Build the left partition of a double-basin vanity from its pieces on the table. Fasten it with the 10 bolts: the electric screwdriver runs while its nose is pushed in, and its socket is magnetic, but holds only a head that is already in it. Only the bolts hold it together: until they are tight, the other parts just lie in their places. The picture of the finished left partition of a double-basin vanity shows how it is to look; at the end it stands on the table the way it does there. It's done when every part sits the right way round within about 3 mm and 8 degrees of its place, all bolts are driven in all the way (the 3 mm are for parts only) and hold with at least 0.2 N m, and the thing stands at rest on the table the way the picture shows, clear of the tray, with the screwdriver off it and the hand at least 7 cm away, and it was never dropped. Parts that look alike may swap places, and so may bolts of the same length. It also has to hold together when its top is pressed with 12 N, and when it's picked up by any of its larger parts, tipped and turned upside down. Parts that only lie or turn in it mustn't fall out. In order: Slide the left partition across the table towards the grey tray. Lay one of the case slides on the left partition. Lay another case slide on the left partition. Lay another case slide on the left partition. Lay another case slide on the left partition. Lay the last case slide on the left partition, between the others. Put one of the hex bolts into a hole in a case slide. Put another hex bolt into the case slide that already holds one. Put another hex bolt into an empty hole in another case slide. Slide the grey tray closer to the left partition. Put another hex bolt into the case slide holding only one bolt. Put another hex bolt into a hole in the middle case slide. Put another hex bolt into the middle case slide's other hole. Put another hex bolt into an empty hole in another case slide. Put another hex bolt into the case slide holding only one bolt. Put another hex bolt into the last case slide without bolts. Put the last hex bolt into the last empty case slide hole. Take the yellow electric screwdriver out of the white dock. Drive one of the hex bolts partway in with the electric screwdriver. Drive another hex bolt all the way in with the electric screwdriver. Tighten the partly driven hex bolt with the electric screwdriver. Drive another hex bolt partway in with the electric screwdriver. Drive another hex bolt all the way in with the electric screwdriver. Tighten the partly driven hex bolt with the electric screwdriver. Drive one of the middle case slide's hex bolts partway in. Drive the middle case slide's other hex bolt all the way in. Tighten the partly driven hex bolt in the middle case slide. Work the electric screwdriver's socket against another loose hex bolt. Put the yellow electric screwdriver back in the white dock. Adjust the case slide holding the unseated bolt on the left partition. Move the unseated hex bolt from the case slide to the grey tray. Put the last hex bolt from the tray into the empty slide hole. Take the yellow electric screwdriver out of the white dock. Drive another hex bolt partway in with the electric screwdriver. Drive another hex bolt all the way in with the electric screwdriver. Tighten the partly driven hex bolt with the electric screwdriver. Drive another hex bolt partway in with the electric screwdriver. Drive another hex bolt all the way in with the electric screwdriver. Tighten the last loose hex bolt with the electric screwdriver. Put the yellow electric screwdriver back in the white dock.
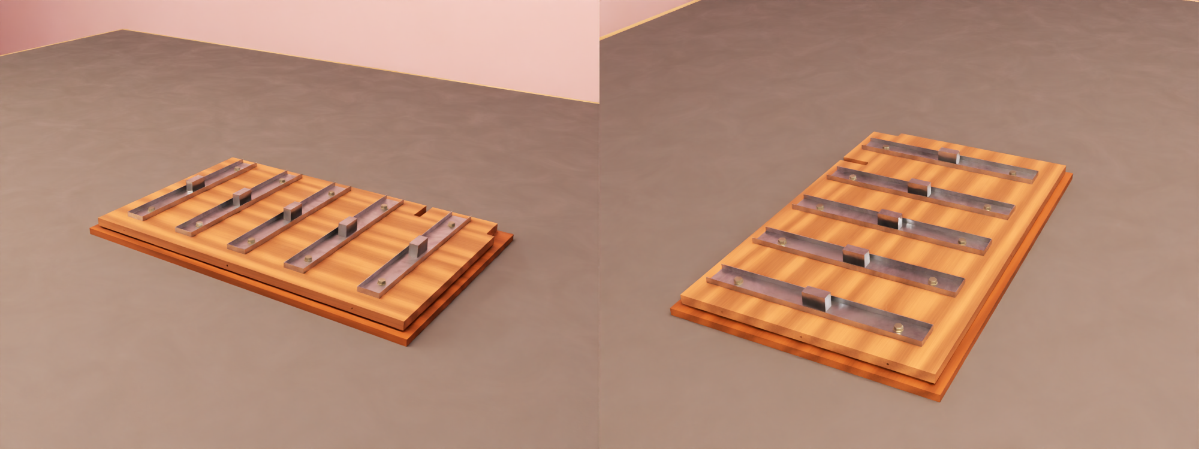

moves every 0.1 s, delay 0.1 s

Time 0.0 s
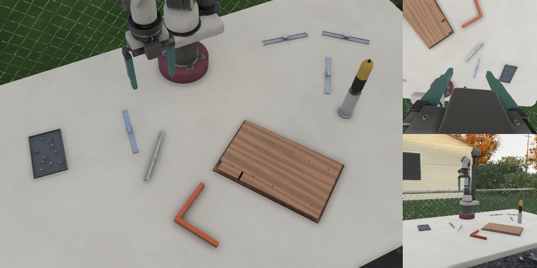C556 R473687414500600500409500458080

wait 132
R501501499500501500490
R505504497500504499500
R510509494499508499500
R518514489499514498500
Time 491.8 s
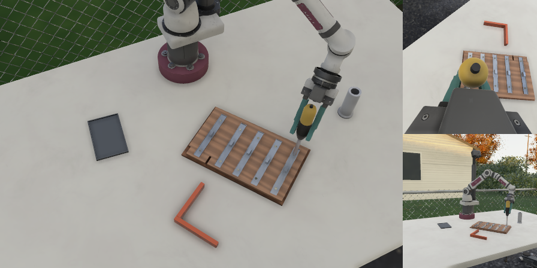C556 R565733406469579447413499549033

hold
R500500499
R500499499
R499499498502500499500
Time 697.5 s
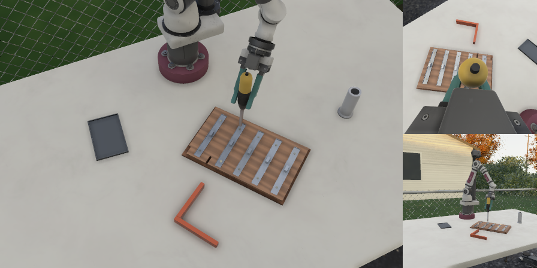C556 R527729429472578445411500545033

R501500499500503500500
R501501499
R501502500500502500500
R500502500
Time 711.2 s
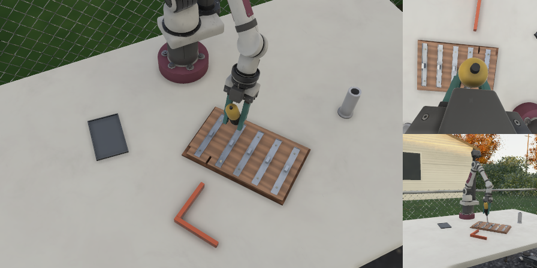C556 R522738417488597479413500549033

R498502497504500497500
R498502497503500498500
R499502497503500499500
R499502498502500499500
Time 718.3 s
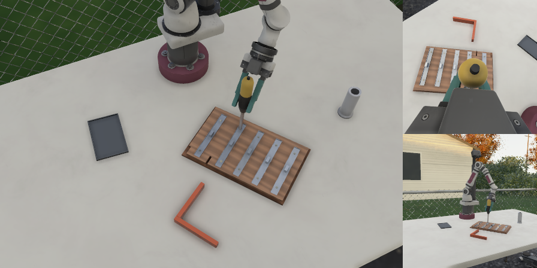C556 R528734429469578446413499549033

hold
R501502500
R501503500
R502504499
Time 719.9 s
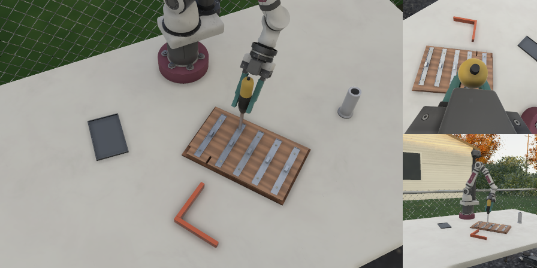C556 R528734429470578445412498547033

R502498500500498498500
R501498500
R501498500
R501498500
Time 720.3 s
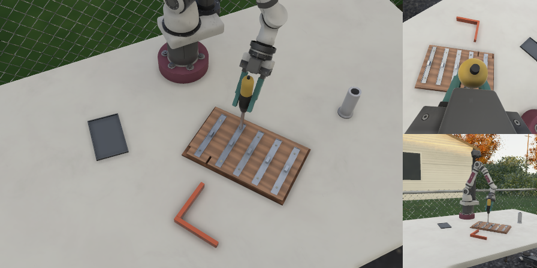C556 R528733429472579445411500545033

R500497500
R500496500
R500494500
R500491500
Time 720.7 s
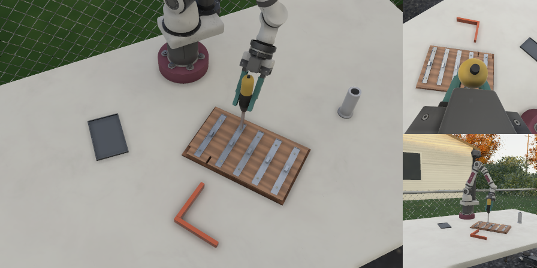C556 R528731429472579445411500545033

R501489500
R501489502
R501492504
R501495503
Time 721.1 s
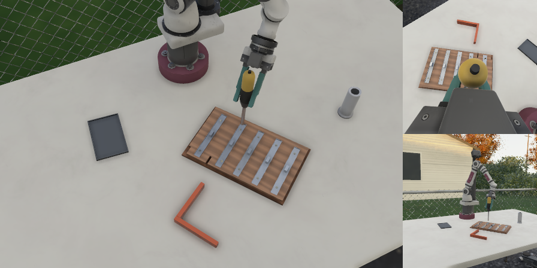C556 R529727430472579445411500545033

hold
hold
hold
hold
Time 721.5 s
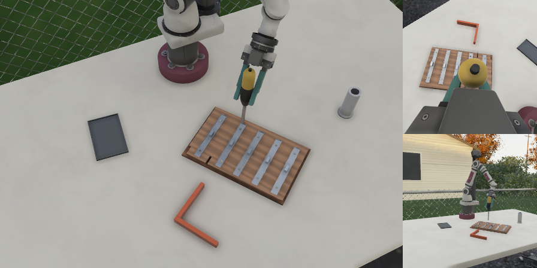C556 R529727430472579445411500545033

hold
hold
hold
hold
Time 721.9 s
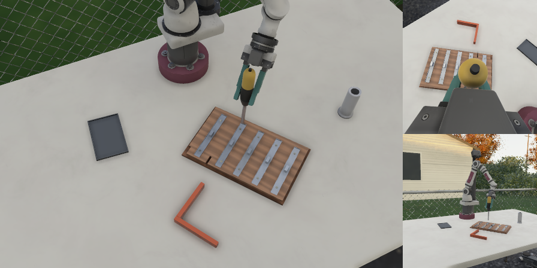C556 R529727430472579445411500545033

hold
hold
hold
hold
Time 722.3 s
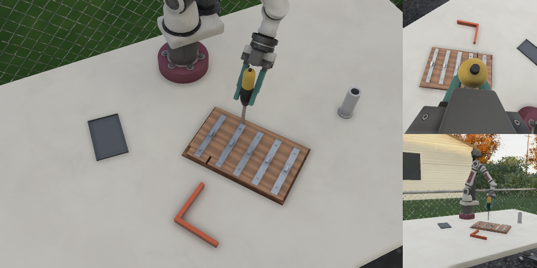C556 R529727430472579445411500545033

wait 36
R499501500500501500500
R498503499
R498504497500502499500
R499504497500503499500
R499503497
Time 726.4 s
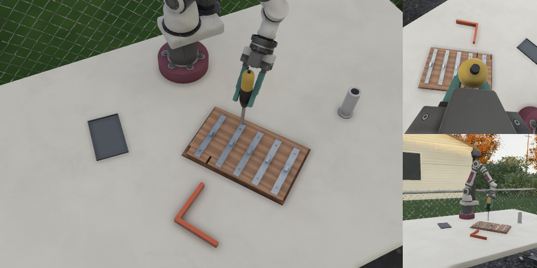C556 R528729429471579446412500547033

R499503498500502500500
R499502499
hold
hold
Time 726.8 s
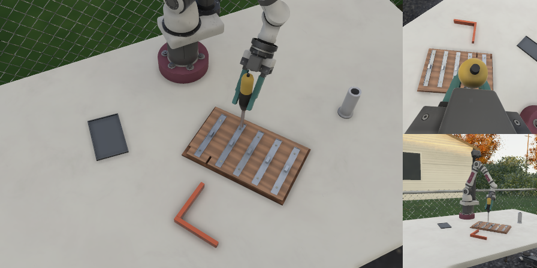C556 R528730428470579446413500549033

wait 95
R500500501
R499501502
R499503503
R499504502
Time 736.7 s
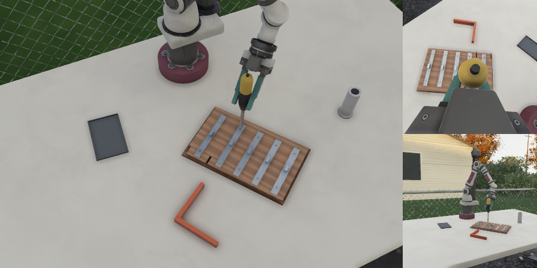C556 R527731429470579446413500549033

R500505500
R500504500
hold
R500500500
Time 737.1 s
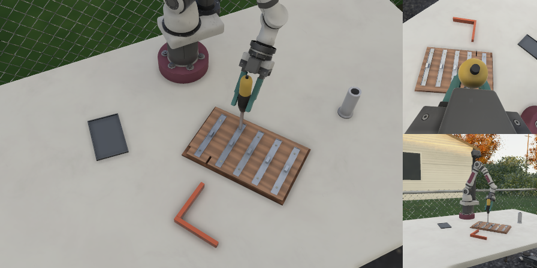C556 R527733429470579446413500549033

R499500500
R500500500
hold
R500500499
hold
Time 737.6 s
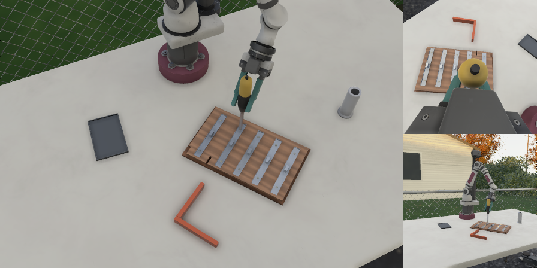C556 R527733429470579446413500549033

R500499499
R500499498
R501499498
hold
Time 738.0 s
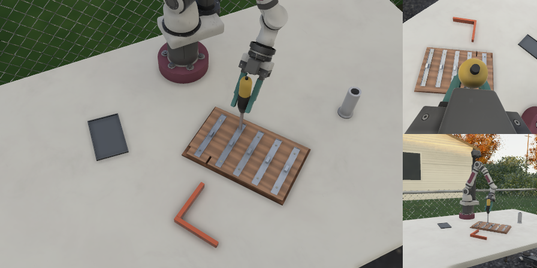C556 R527733428470579446413500549033

R502499499
hold
hold
R499500500
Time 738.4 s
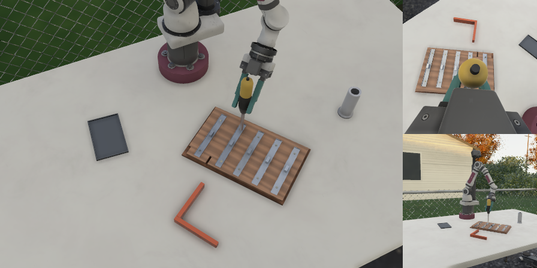C556 R528733428470579446413500549033

hold
R498500500501500500500
R497500496504500498500
R496501492507500496500
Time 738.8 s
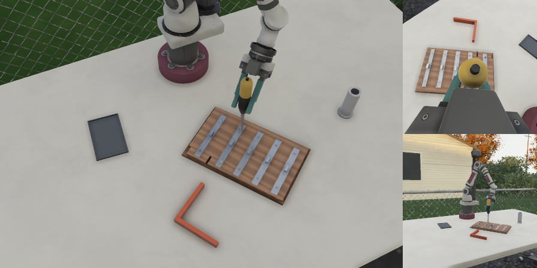C556 R527733428470579447413500549033

R496501491508500496500
R496501492508500496500
R496502492507500495500
R496502492507500495500
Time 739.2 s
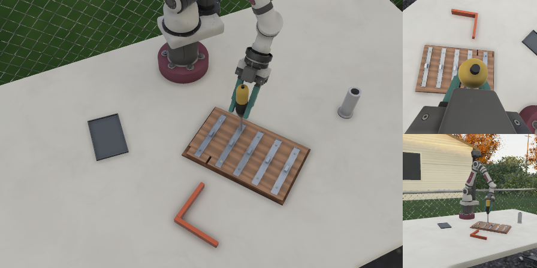C556 R525734424476587458413499549033

R496503493508500496500
R496503493508500496500
R496503492507500495500
R496503492507500495500
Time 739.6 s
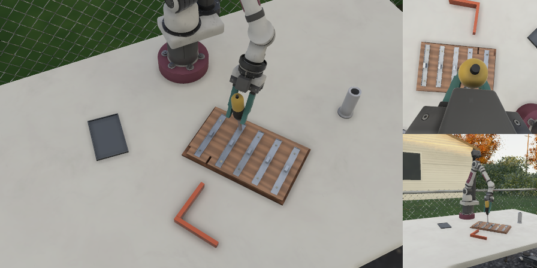C556 R523736420482593469413499549033

R496504493507500496500
R496504493507500496500
R496504494507500496500
R497504495506500496500
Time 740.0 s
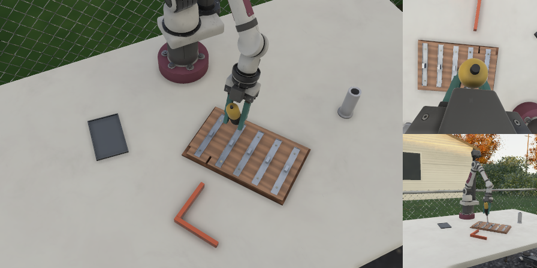C556 R522738417488597480413500549033

R498503496504500497500
R498502497503500498500
R499501499
hold
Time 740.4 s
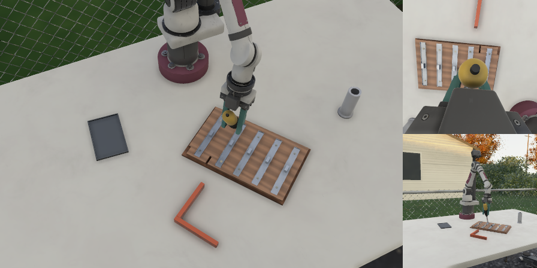C556 R521740416492599487413500549033

hold
hold
hold
hold
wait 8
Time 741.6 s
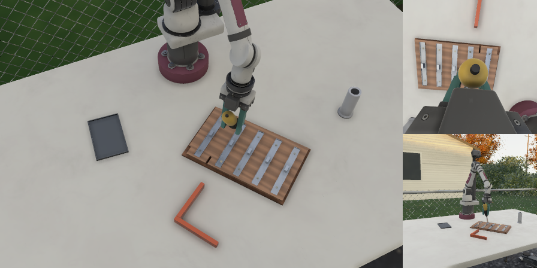C556 R521740416492599487413500549033

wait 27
R501500502499500500500
R502499504497500501500
R503498506496500503500
R504497506494500504500
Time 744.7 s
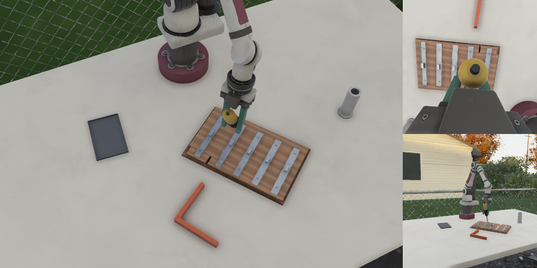C556 R521739417490598483413499549033

R505496507493500503500
R505496508493500503500
R505496508492501504500
R505497508492501504500
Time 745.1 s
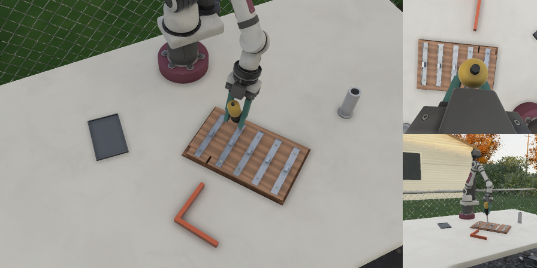C556 R523737420484595472413499549033

R505497508492500504500
R505497508492500504500
R505498508492500504500
R505498508492500504500
